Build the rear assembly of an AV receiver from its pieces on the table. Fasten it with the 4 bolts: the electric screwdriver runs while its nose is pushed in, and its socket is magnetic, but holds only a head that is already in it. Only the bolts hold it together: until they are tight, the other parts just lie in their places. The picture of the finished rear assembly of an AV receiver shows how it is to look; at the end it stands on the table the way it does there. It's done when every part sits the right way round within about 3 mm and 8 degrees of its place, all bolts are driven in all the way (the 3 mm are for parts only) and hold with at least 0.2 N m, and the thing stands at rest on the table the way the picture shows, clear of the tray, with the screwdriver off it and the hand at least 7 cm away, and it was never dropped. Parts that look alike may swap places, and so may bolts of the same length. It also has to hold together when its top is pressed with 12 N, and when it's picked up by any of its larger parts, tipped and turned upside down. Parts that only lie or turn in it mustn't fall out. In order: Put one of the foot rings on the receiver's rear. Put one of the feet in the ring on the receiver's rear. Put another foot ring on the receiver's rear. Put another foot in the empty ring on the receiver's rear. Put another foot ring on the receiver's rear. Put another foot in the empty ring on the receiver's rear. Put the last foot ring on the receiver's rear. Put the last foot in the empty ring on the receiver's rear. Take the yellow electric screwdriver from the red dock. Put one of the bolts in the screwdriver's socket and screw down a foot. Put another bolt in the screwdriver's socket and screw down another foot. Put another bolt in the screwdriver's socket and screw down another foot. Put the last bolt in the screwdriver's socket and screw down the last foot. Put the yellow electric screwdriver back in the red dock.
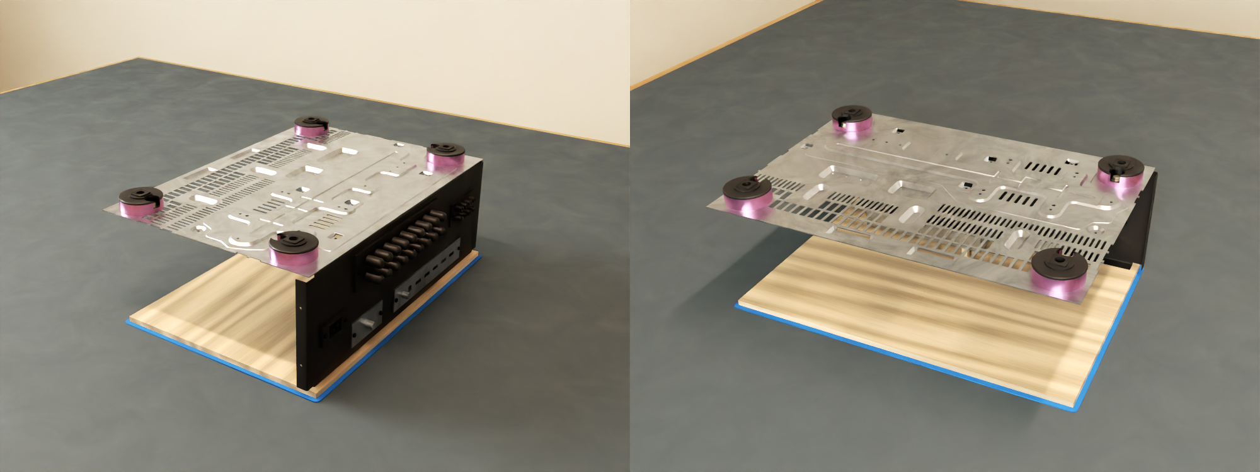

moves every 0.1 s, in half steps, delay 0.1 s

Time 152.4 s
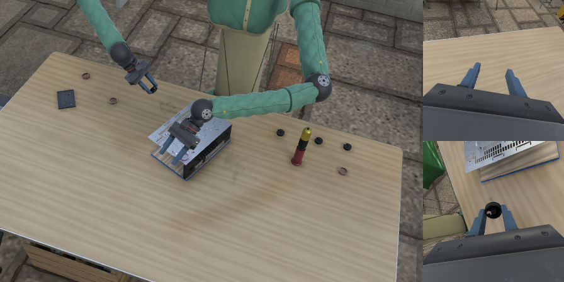C552 R461857599564575483445529422034e370787721 L479833487442558443430500572057e628810568

R554450433520532458500e512522443 L501424485477500543500
R553450435520532458500 L504424495479502544500
R554446432522530459500 L509418503479506546500e510556520
R554446427524528459500 L515420511479510544500
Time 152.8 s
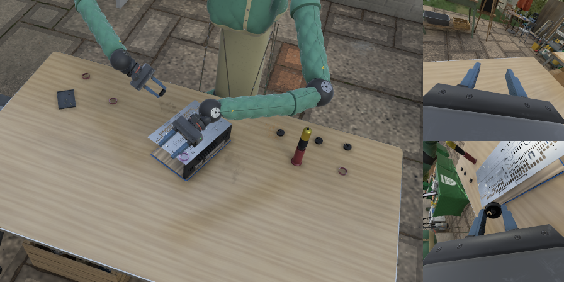C552 R472847584579556476442558443034e372791710 L479817485428528437432489573057e632820572

R552446426527522456500 L522420518478516541500
R549446428530514455500 L523426526479518539500
R550446430531512456500e535540421 L527432540479522537500
R552444431531512456500 L531438552477526537500
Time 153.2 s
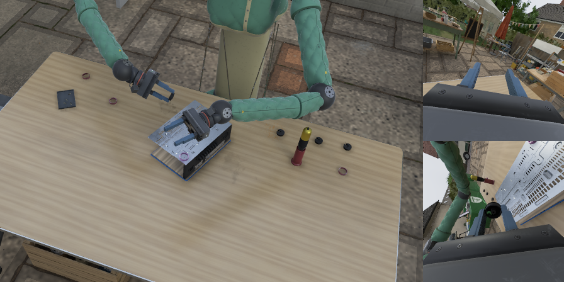C552 R482836568590534474458584466034e376797697 L483801489417496444446482582057e638830577

R550444432531514456500 L536446564479532531500
R550446430531514456500 L539458574480538523500
R551448435528512459500 L545472582480540517500
R553456442525510464500 L549492588482542511500
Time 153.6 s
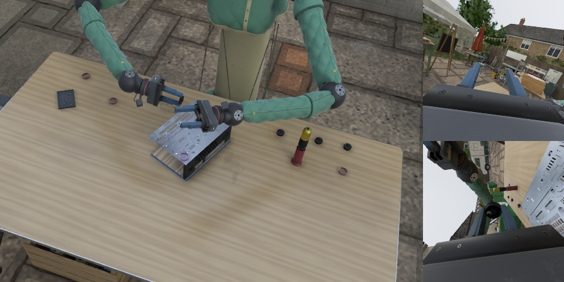C552 R493824553595510471487599491034e383805684 L490791503409472468471487595057e649829579

R547472461514506477500 L550514592483544501500
R538490481 L552530591484544492500
R523496495e515504473 L557548590485544487500
R508498501 L557566582488540479500
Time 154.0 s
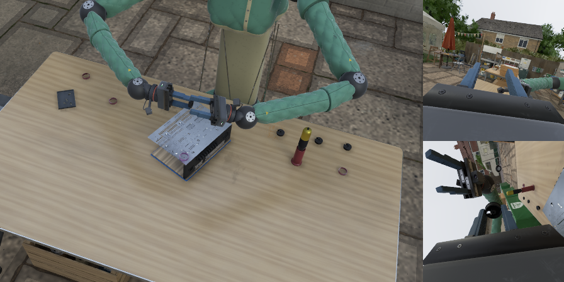C552 R502820545595500468500600500034e390811675 L501795522404471501501498600057e666812577

L558578572492534474500
L555580562493530470500
L541580556495524469500
L522568549496520473500
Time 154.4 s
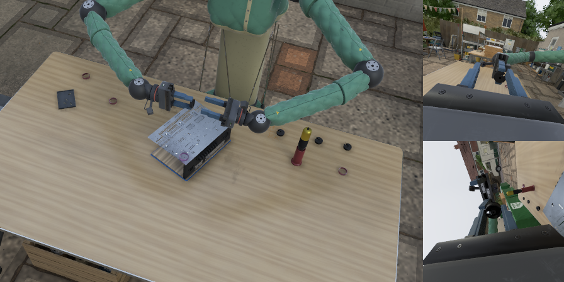C552 R502820545595500468500600500034e390810674 L513812536404489524524501597057e677797579

L496544539496514482500
L474514521
L475500511
hold
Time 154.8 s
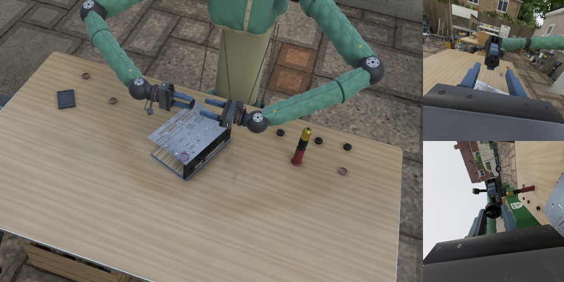C552 R502820545595500468500600500034e390810674 L511820543405499532532500595057e676791577

hold
hold
L501498503
hold
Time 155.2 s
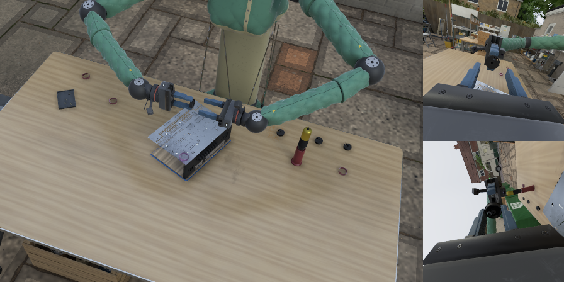C552 R502820545595500468500600500034e390810674 L510820543405500532532500595057e676791577

hold
hold
R501496503
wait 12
L488494504
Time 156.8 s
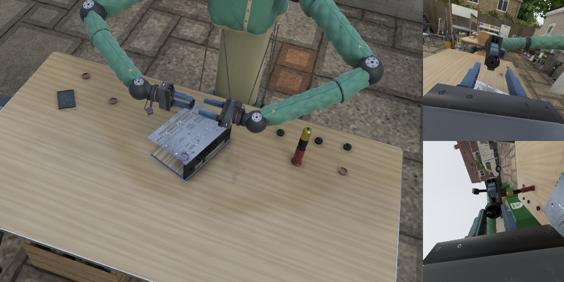C552 R502820545595500468500600500034e390810674 L510820543405500532532500595057e675791577

L472492508500500500493
L465492510
L467496510501500498500
L479496508
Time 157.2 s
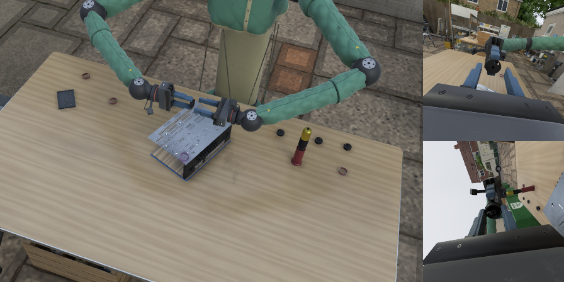C552 R502820545595500468500600500034e390810674 L505819544405500532532500595050e672792575

L487496506
L494496504
L499496504
L501496503500500500483
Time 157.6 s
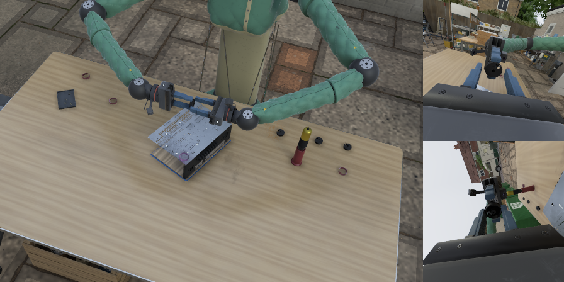C552 R502820545595500468500600500034e390810674 L502819544405500532532500595050e669791574

hold
hold
hold
hold
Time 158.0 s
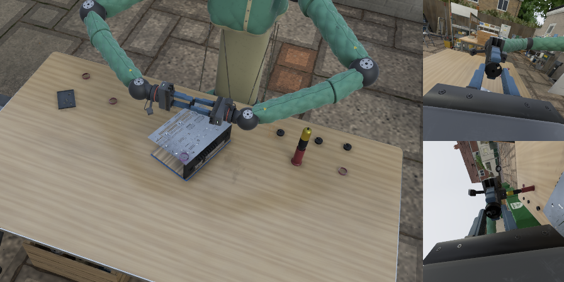C552 R502820545595500468500600500034e390810674 L502819545405500532532500595036e669791574

hold
L501498503500500500495
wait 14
R501496503500500500522
hold
hold
hold
R497498503 L502496501
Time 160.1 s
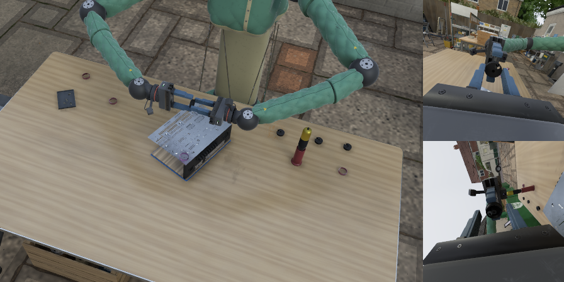C552 R502820545595500468500600500056e390810674 L502819544405500532532499595036e669792574

R482498509 L516500495498500499500
R462500519501500503500 L528506486498500493500
R444512536506502508500 L517520480494500473500e488466492
R432524551512504515500 L495532477488498454500e465440480
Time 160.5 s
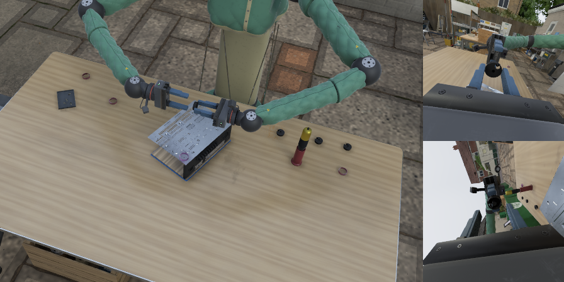C552 R497821547595502468498600501056e388809677 L506821542405505532532499595036e671790575

R425534562517504520500 L484542472485498444500e444424473
R423538567518504523500 L481548468484498440500e426416469
R427536567518504523500 L481544468486498441500
R426542570522504524500 L482546465486496441500
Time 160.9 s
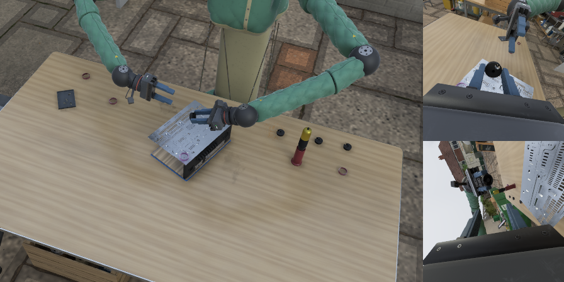C552 R481829561592519465484598513056e379798691 L502831536415545529530496595036e664774571

R427534569520502523500 L485538463483496442500
R424534570519504525500 L489538465484496440500
R426536570520504523500 L492536468483494442500e348404500
R426538570520504523500e487468546 L492534468483494442500e356444503
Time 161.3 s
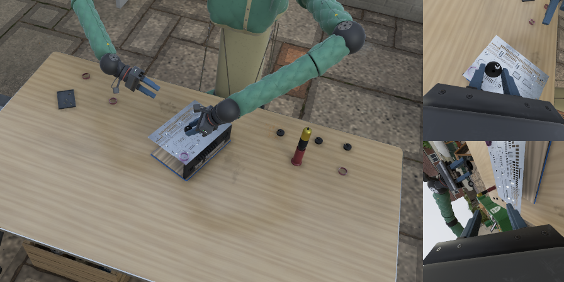C552 R464837576585540467469591528056e372786707 L498840528442579520525495597036e639746567

R427538567520502523500 L494534466483496442500e368486498
R426534564519502525500 L495534465481496441500e368508497
R427538567521504526500 L496540467481494443500e368526498
R425536568521504526500 L494536473483494448500e371536502
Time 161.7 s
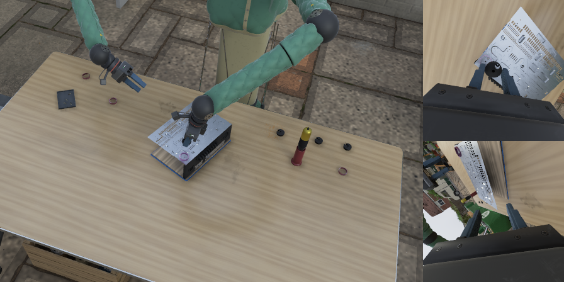C552 R447846590576558472455579542056e369779721 L497849520479598506520498598036e614737568

R424534570519504525500 L494536485490496467500e413554496
R427532569517506525500 L497538497496500486500e461568489
R427532569517508527500 L504526501
R427532567515510526500
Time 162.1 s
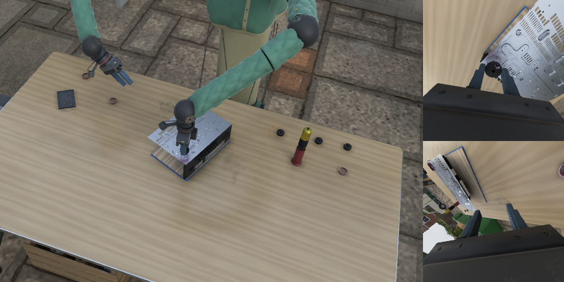C552 R430855605563574477445563554056e368775734 L495857516500600500518500598036e599743568

R427536569513510525500
R424538570513510525500 L499498504
R422538569515512526500
R424536570515512526500
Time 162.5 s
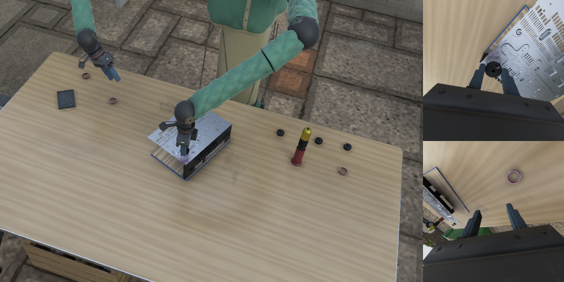C552 R413863620546587481439546565056e369775748 L495857516500600500518500598036e599745568

R425534568515510526500 L504498501
R422534569514510528500
R422532569512510527500
R419532572515512526500
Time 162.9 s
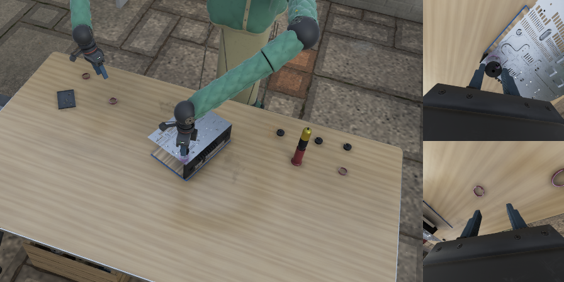C552 R396871635527595487438528573056e370776760 L495857516500600500518500598036e599745568

R420532570515512526500
R421534567515510526500
R429532563513510525500
R441532558511510523500
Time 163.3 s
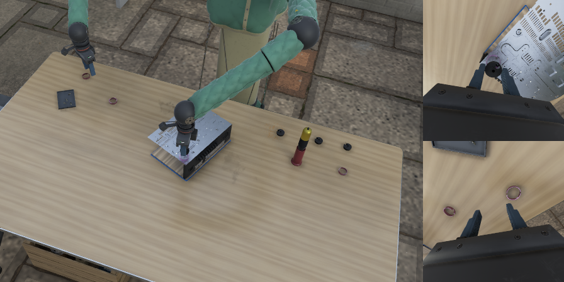C552 R379879650509600496441508580056e372777770 L495857516500600500518500598036e599745568

R464530539508506515500
R489528515
R499516502
hold
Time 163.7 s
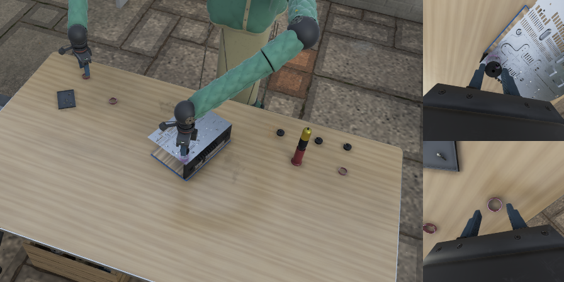C552 R372886657500600500444500583056e373778772 L495857516500600500518500598036e599745568

hold
R503496503
hold
hold
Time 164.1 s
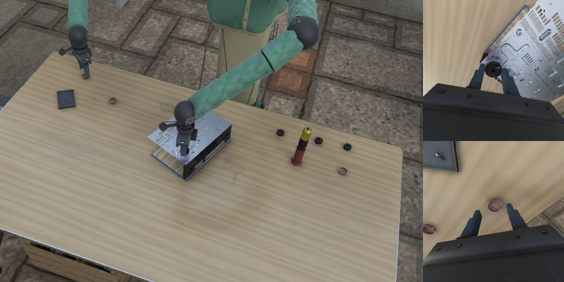C552 R372887657500600500444500583056e373778772 L495857516500600500518500598036e599745568

hold
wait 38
L502498501499500502500
L501504503502500513500
L501514503504498527500
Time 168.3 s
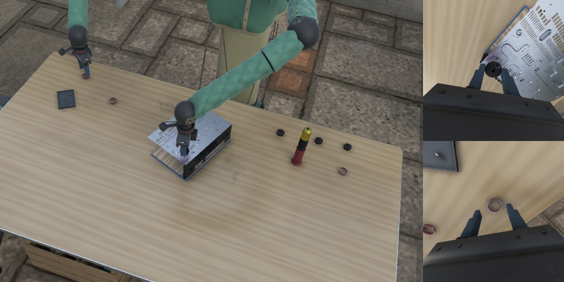C552 R372887657500600500444500583056e373778772 L495857516498600500518500598036e599745568

L502520501506498534500
L500518500506500534500
L499516502504500525500
L499510502
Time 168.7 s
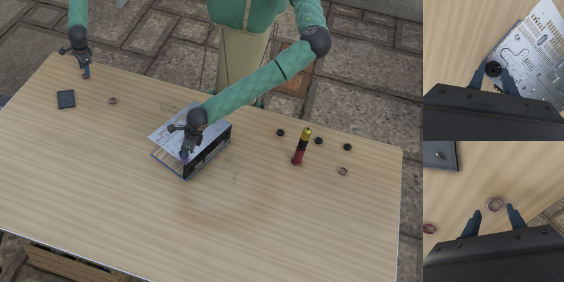C552 R372886657500600500444500583056e373778772 L495862516476597504517500598036e611753565

L504506501500500500500
L506500500498500493500
L506500500497500484500
L504502501496500475500
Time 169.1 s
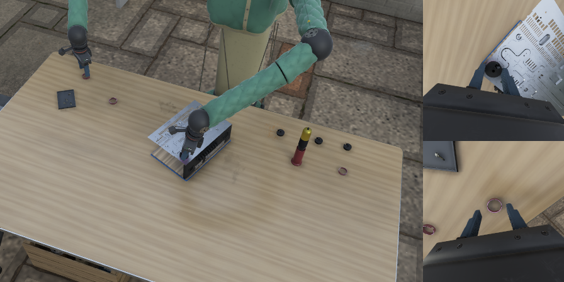C552 R371887657500600500444500583056e373778772 L495864516477597504517500599036e612755565

L501502503495500471500
L501502503494500468500
L502502501494500479500
L501502503
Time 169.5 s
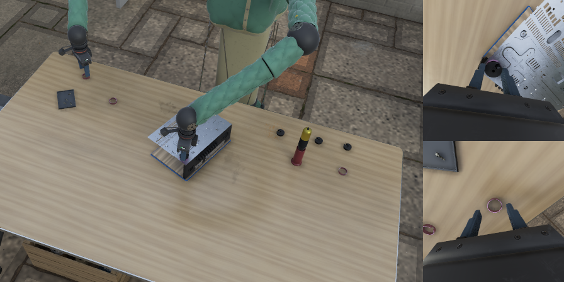C552 R372887657500600500444500583056e373778772 L495865516497600500517500598036e600750566

L504502501
hold
hold
hold
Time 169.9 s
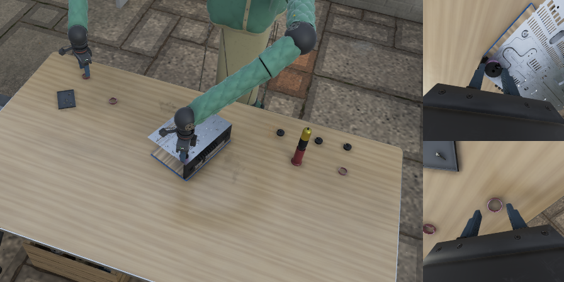C552 R372886657500600500444500583056e373778772 L495866516499600499517501598036e597750567

L501496503
hold
hold
hold
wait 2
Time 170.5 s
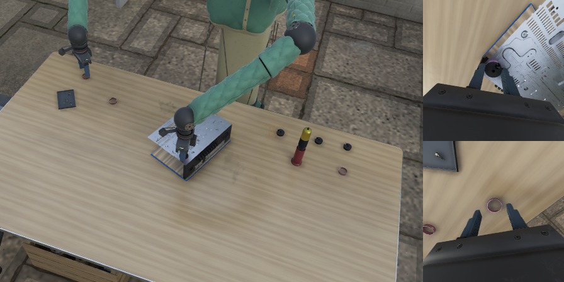C552 R372887657500600500444500583056e373778772 L495866516499600499517501598036e597750567

hold
hold
hold
hold
hold
hold
hold
hold
hold
hold
hold
hold
hold
hold
hold
hold
hold
hold
hold
hold
hold
hold
hold
hold
hold
hold
hold
hold
hold
hold
hold
hold
hold
hold
hold
L504496501
hold
L504496499
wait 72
R502500501500500500493 L503496503500500500520
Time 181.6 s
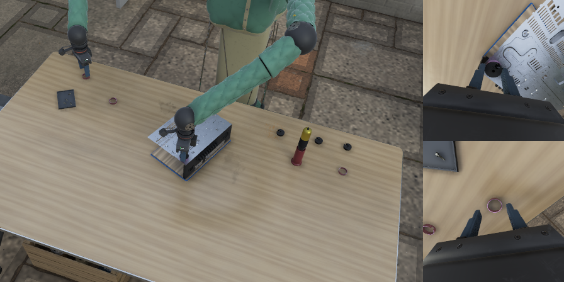C552 R372887657500600500444500583056e373778772 L495866516499600499517501598036e597750567

R503516503500498500500
R504530506
R503534505 L502498501
R501528503
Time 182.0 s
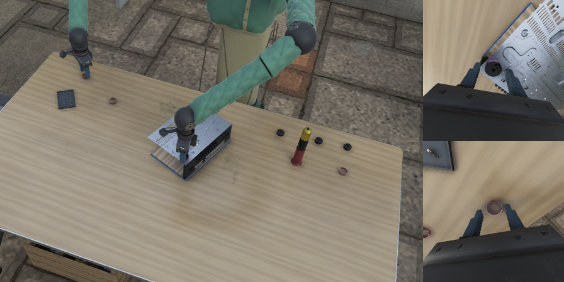C552 R372891657500600501443500582049e372778771 L495866516499600500517501598056e598750567

R502516501
hold
hold
R503494503500500500485
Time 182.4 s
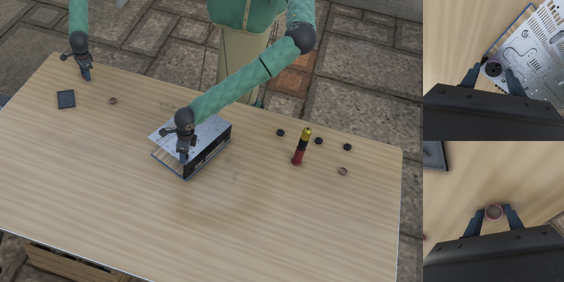C552 R372895657500600501443500582049e372779769 L495866516499600500517501598056e597750567

hold
R502496501
hold
hold
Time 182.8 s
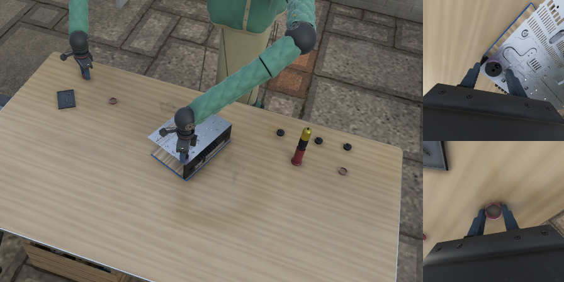C552 R372895657500600501443500582036e372779769 L495866516499600500517501598056e597750567

hold
R502496501500500500496
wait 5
R504482501 L504484501
R506460500 L504466501
R525448483498506493500 L515454494501508511500
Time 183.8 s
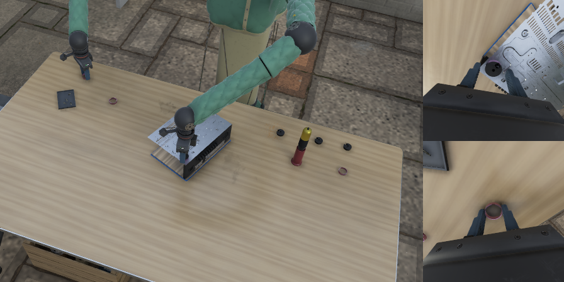C552 R372894657500600501443500582036e372778769 L495865516499600500517501598056e598750567

R552446463497516482500 L531454483502518526500
R571450444497522476500 L550462470505526537500
R581454432499524472500e486492434 L557468466505532542500
R581458432499524472500 L557472468505532544500
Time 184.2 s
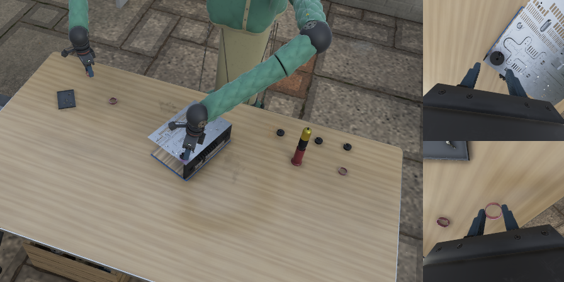C552 R381883650511599498452507587036e372778767 L501856513483598502529503596056e615749565

R583458433497526470500 L557468468504532546500
R582460437497526470500e491496438 L557466479504532546500
R580458438497526472500 L554460490501532547500
R581458434497526472500 L551454504499530548500
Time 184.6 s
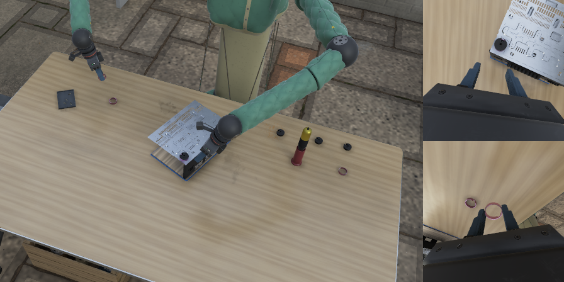C552 R399875635531595493472516595036e370776757 L512850506454588513549513586056e640763565

R586460431497526470500e495498433 L548450520496528551500
R584456431501524471500 L535444535492524550500e578582524
R582456430504522468500e495496418 L529442545491524552500
R579458431507520466500 L513450555489520551500
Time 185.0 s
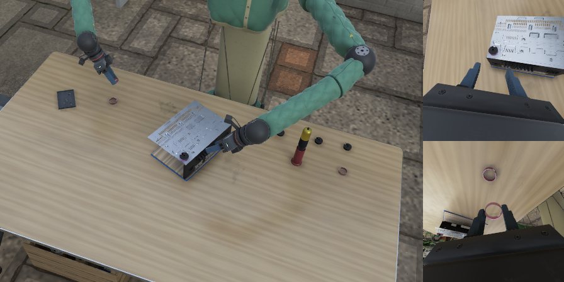C552 R416866620548586485494520598036e369776746 L522839509430568522557535574056e662777571

R575448432509518467500 L496446558487514553500
R580454436509518467500 L481456570484512554500
R579454431509520467500e505504420 L475458576484512556500
R579454431509520467500 L473460575484512554500e509602524
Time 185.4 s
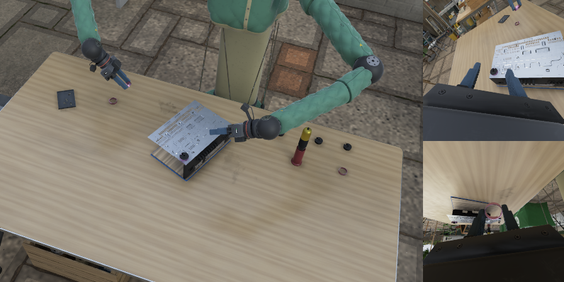C552 R433857605566573482513513598036e368775732 L522829521412540526547562563056e676793578

R579452431507520466500e509510423 L476464574482510553500
R581454434509518467500 L470472570486510548500
R579446431508518469500 L463468561489508541500
R579454433511516468500 L459482548494506525500
